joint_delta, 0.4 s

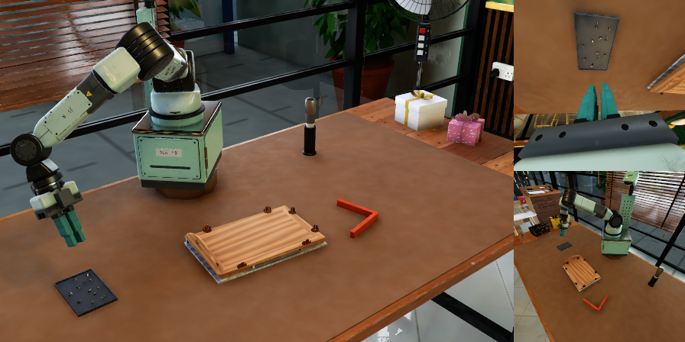R joints 78 62 -52 97 -98 -71 42, -102 -553 149, 39 -20 -90, 46 89 0, 12. Camera 485 -1601 875, -14 88 -45, 99 15 -2

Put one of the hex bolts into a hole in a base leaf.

R632552600465578400372500
